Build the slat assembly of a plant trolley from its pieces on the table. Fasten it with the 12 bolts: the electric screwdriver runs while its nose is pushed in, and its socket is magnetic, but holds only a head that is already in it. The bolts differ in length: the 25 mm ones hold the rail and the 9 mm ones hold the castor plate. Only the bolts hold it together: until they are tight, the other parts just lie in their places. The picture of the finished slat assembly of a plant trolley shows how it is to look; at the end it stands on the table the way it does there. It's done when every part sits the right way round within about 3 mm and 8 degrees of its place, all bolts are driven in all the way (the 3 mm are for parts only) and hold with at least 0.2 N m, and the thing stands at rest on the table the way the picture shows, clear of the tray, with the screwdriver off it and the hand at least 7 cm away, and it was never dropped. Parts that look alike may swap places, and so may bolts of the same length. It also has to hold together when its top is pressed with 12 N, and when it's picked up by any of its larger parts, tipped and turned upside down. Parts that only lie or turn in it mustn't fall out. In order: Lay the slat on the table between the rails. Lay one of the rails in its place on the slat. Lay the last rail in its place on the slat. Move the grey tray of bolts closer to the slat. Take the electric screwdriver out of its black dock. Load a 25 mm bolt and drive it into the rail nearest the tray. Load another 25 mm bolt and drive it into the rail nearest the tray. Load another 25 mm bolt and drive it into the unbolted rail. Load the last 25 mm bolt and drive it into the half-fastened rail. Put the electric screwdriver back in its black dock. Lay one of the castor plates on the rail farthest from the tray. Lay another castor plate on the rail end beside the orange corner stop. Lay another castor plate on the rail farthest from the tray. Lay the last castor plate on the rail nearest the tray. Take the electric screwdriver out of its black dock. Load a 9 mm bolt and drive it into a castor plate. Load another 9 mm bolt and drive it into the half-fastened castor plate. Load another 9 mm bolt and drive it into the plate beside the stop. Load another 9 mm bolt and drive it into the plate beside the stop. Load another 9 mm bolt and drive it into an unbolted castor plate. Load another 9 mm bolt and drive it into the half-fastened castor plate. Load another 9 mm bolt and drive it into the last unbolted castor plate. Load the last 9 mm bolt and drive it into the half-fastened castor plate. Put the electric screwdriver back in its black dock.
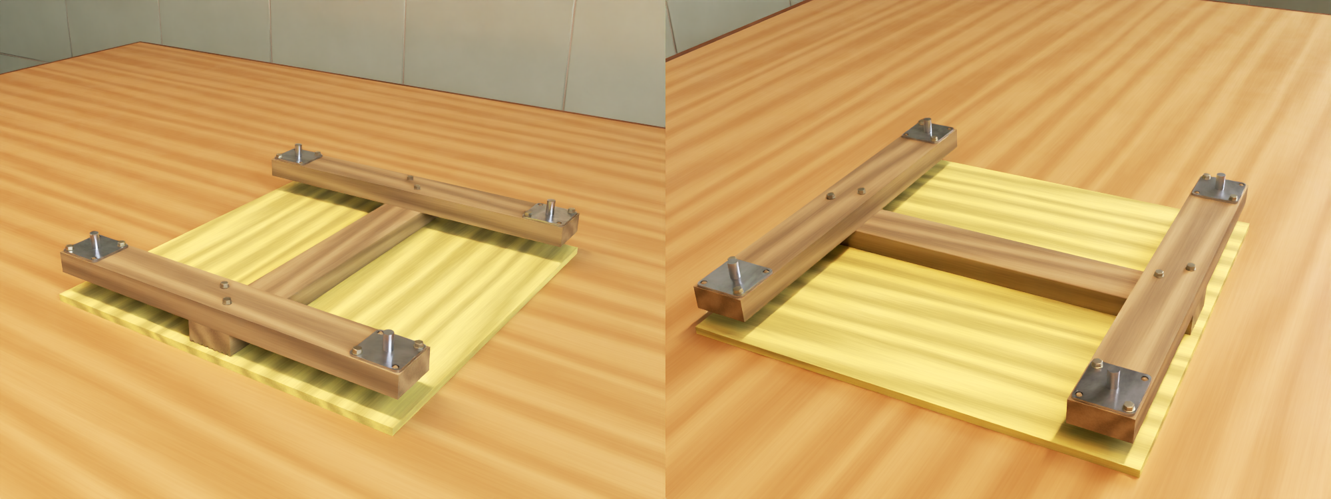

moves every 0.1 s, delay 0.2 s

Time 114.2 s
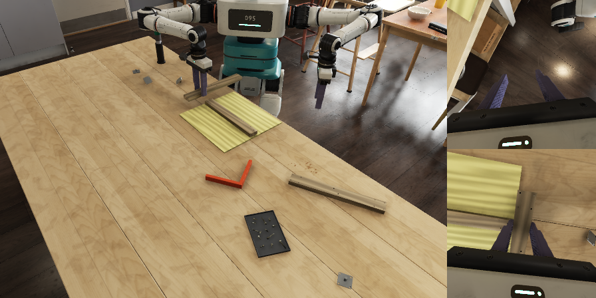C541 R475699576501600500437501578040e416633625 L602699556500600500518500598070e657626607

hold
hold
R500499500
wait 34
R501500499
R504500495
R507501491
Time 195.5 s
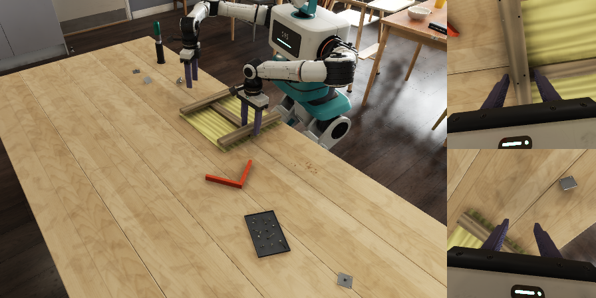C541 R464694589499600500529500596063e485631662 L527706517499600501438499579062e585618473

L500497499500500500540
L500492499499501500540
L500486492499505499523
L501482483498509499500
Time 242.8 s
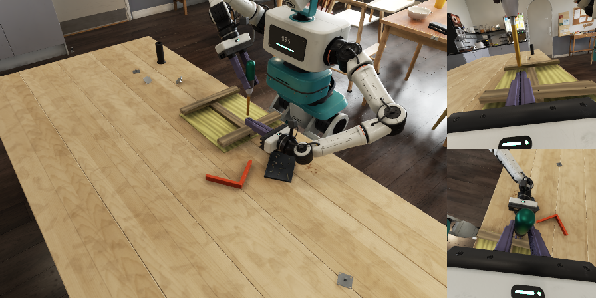C541 R526652508541579455427499432032e491595614 L523690511434503575575500566002e637661471

R499506500
R499505500
R500505500
R500505501 L500498500500501501500
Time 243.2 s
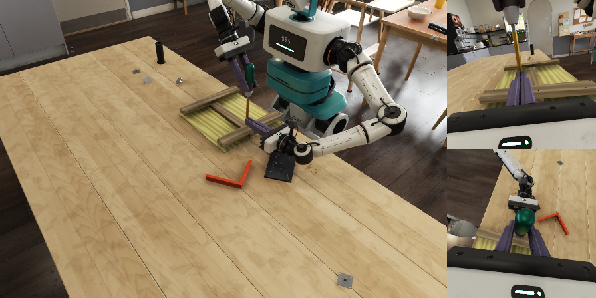C541 R526654508541579454427499432032e490596614 L523690511434503575575500566002e637661471

R500505501
R499505501
R499506501
R500506501
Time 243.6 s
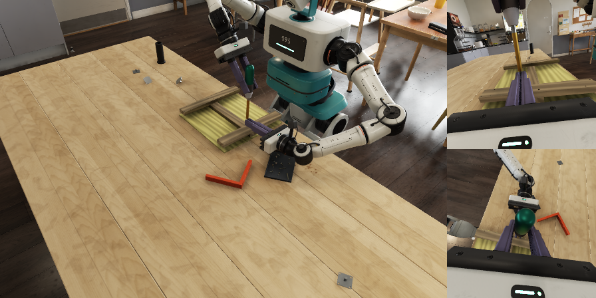C541 R525656508542578454427499432032e490597614 L523690510435504576576500565002e636661471

hold
L500496501501500501500
R501504500
hold
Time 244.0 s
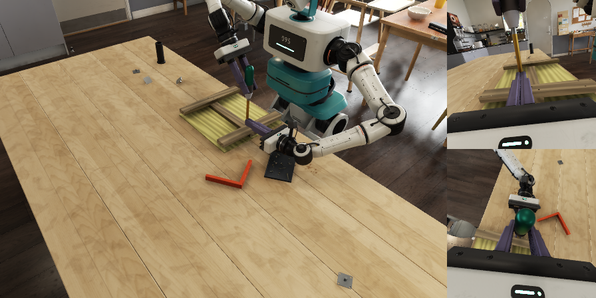C541 R525656508542579454427499432032e489597614 L523690510435504576576500565000e636661470

hold
R500504501
R500503500
R500500500
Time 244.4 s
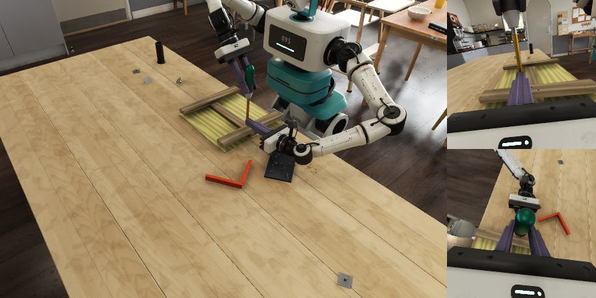C541 R525656509542579455427500432032e490597614 L523690511435504576576500565000e636661470

R500499500
R501498499
hold
R500500500
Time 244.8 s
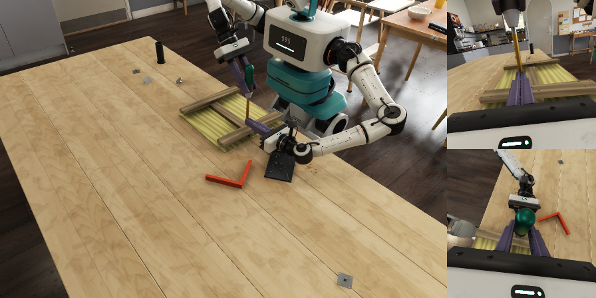C541 R525655508542579455427500432032e490597614 L523690511435504576576500565001e637660470

hold
hold
hold
hold
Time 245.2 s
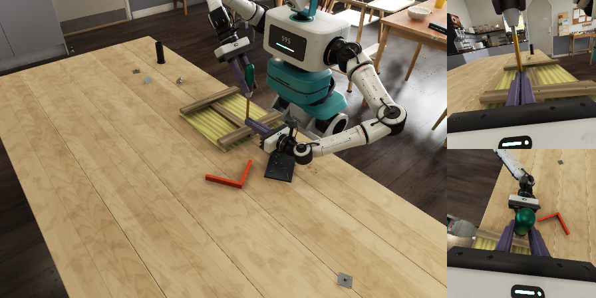C541 R525655508541579455427499432032e490596614 L523689511435503576576500565002e637661471

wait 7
L501500500500500500515
L501500500500500500511
L500500500
R500499500500500500500
hold
R500499500
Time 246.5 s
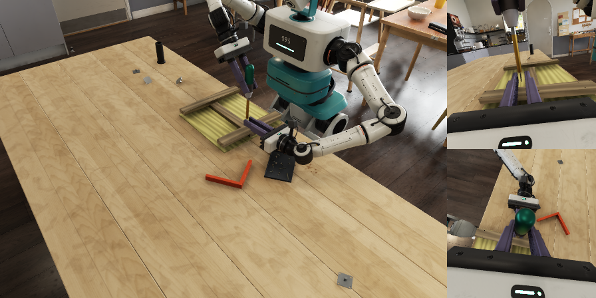C541 R525655508541579455427499432032e490596614 L523689511435503576576500565013e637661471

hold
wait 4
R500498506500497500500 L502501498500500499500
R500498512500492500500 L505502494499500496500
R509503515500485500500 L509503488497499490500
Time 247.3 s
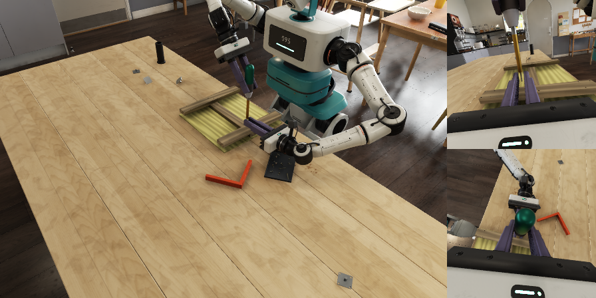C541 R525655509542579455428499431032e490597614 L523690510435503576576500565013e637661471

R521509514500478500500 L513504484495498483495
R521512510500480500500 L517507479494497475500
R512513506500487499500 L520509474492495469500
R504509503500494499500 L521510472490492466500
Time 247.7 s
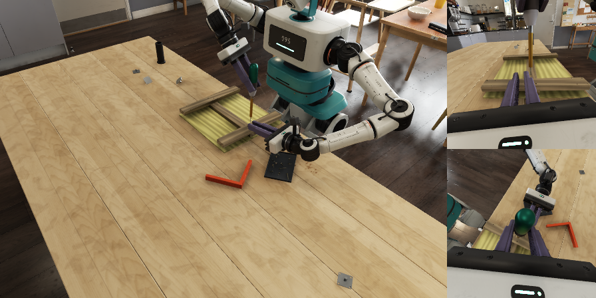C541 R532659515553579469450499414032e487602611 L529692503436525573572485568013e642653470

L522511472489490465500
R501499500 L522511471488487467500
R500499500500500500500 L523511470487486468500e496482498
L524510469486484469500
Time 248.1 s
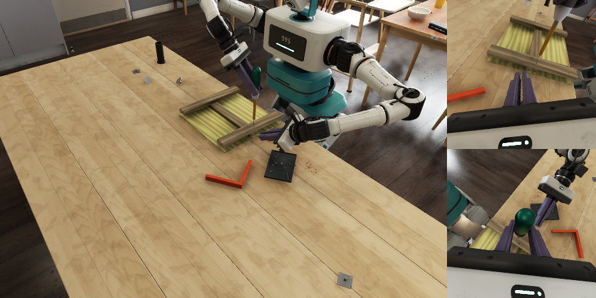C541 R533661516555579471454500411032e486605609 L538697490450566556547467582006e645644470

L524510469485482470500
L524511469484481472500
L523511470483481474500
L520511474484483478500e480490496
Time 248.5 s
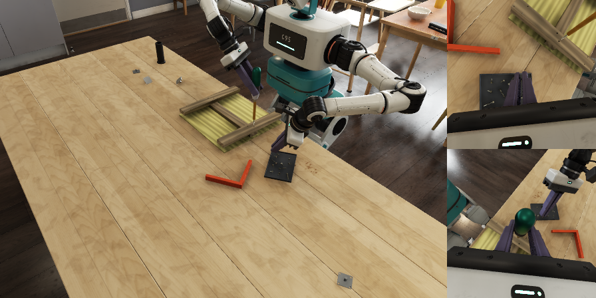C541 R533661516555579472454500411032e486604609 L548701476474593527509475596006e640638469

L517511480485486483500
L512509487489490488500
R501498500 L508507493494494493500
L504505497497498497500
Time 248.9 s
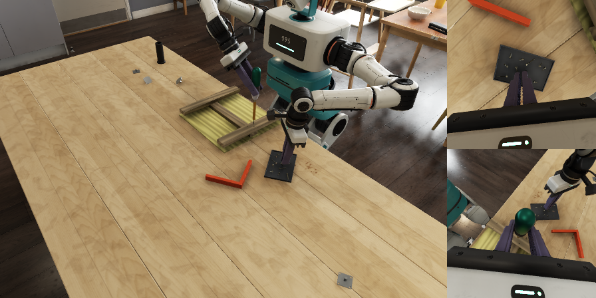C541 R533661516555579472454500411032e486605609 L555705467495600504485495599006e635635468

L501502499499500499500
hold
L500500501
hold
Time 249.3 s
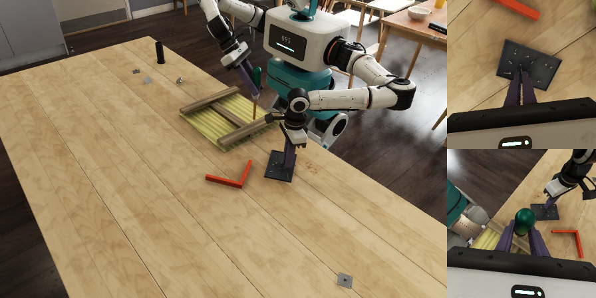C541 R533661516555579472454500411032e486604609 L557706466499600500481500598006e632635467

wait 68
R500500500 L498502499
R500502501 L495505499
R500504501 L494507499
R500505500 L494507499500501500500
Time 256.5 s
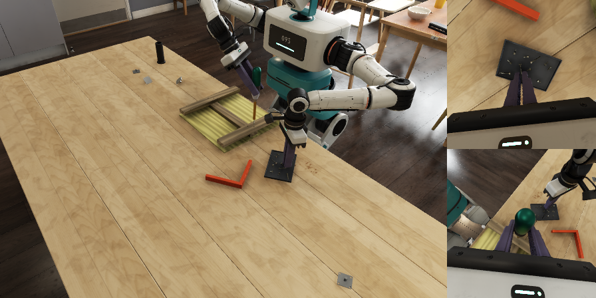C541 R533661516555579472454500411032e486605609 L556707466499600500481500598006e631635467

R500504499 L496506500
R501503499 L499505500
R500501500 L500504499
R499500500 L499502498
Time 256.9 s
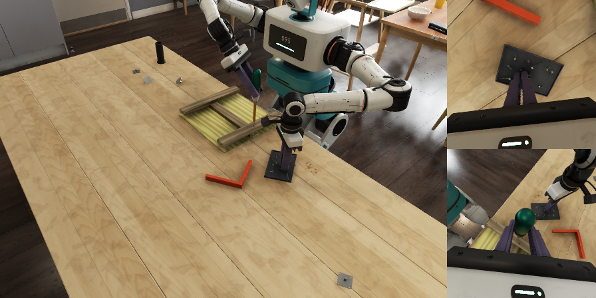C541 R533663515555579472454500411032e486605609 L554710466499600500482500598006e629636467

R499500499 L498500498
L498500499500500500494
R501500500 L499500499
R501499501
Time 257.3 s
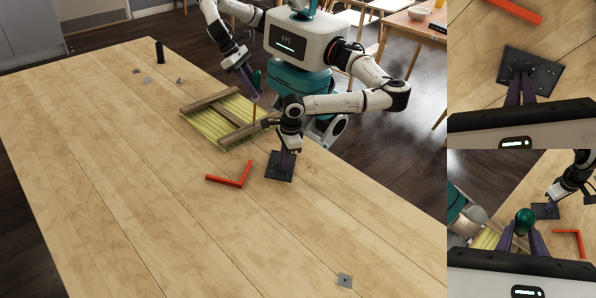C541 R533664515555579472454500411032e486606609 L554711465499600500482500598006e629636467

hold
R499499502
R499500502
R499500501
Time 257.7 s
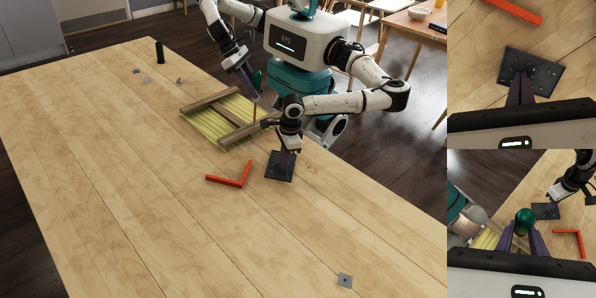C541 R533664515555579472454500411032e486606609 L553711465499600500482500598002e629636467

R499500500
R499499498
R500499498
R501500500
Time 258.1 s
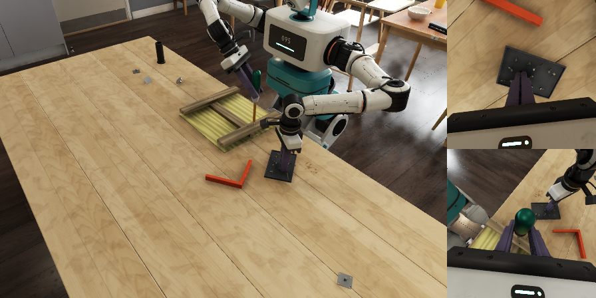C541 R533664516555578471454500411032e486606609 L553711465499600500482500598002e629636467

hold
hold
hold
hold
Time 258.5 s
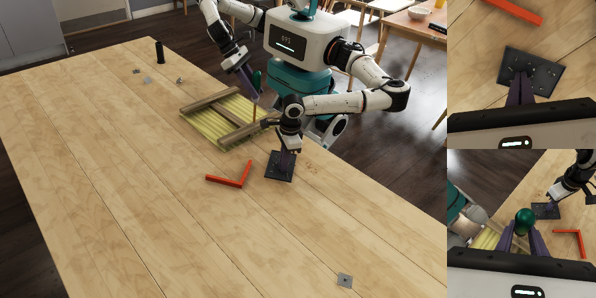C541 R533664515555579472454500411032e486606609 L553711465499600500482500598002e629636467

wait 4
R500500500 L500498501
R500502501 L499496502501501501500
R500505501 L496492505504504504500
R500506501 L492488510508507508500
R501506501 L488487516512511513500
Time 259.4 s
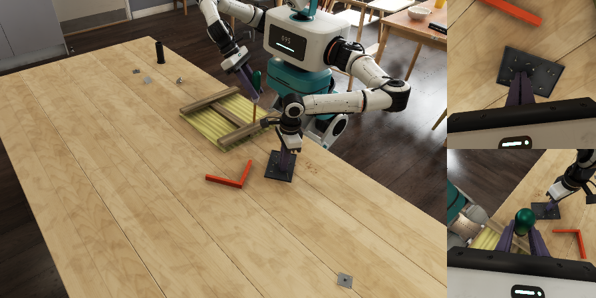C541 R533665516555579472454500411032e485606609 L553710465498600502483498599002e630636467

R500505501 L485486523515515517500
R499504501 L482486527516517521500
R500504501 L481487530516517523500
R500504501 L480488530515516525500
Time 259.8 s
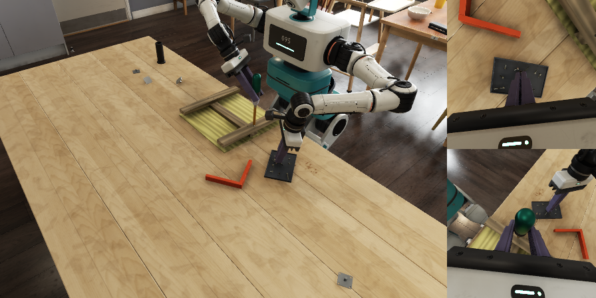C541 R533668516555578471454499411032e485607609 L547703474479595523505478597002e637638468

R500505501 L479489529514515526500
R500506501 L479489528513514527500
R500506500 L480488528512513528500
R500506500 L482488527511511530500e504511502
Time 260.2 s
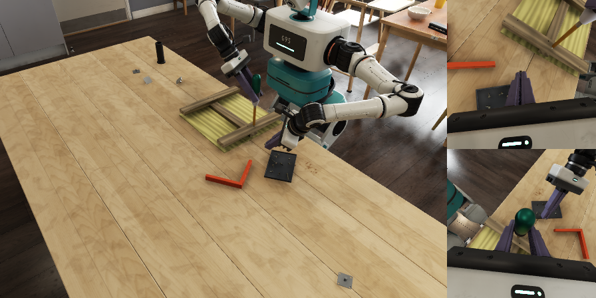C541 R533669516555578471454499411032e485608609 L538698487456574550539466585002e642643469

R500505500 L483489526510510530500
R500505500 L483490525509508530500
L482490525509506531500
R501505501 L484492523508504528500
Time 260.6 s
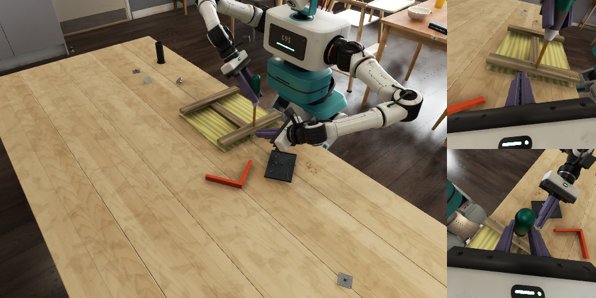C541 R533669515555578471454499411032e484608609 L531693499440541569566477571002e642650470

R502506502 L486495520506502523500
L489497515504501516500
R501505503 L493499509502501509500
R501505503 L496499504501501504500
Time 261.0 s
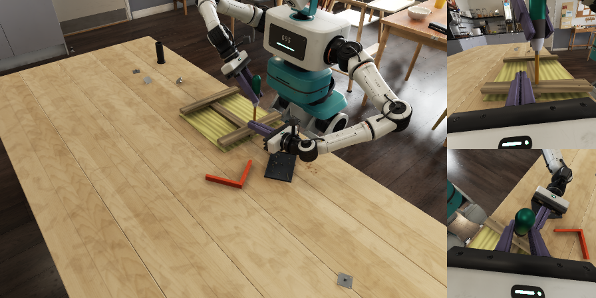C541 R533669516555578471454499411032e484607609 L525690508435510575575495566002e639658471

R500505503
hold
R499506502
R499506501
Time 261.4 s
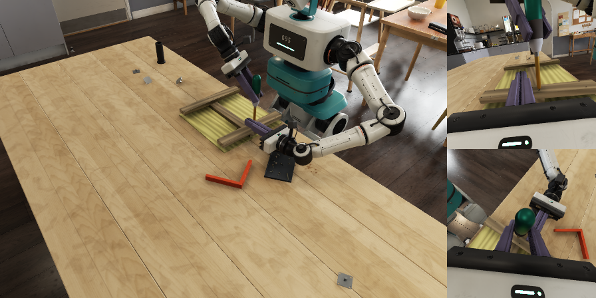C541 R533669516555578470454498411032e484607610 L523690510435503576576500565002e636661471

R499506500
hold
R500506500
R501506500
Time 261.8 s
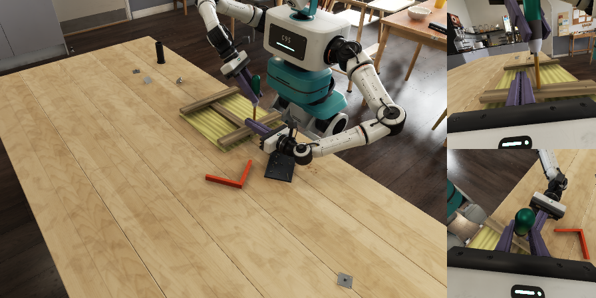C541 R533669516556578471454499411032e484608609 L523690510435503576576500565002e636661471

R501506501
hold
hold
hold
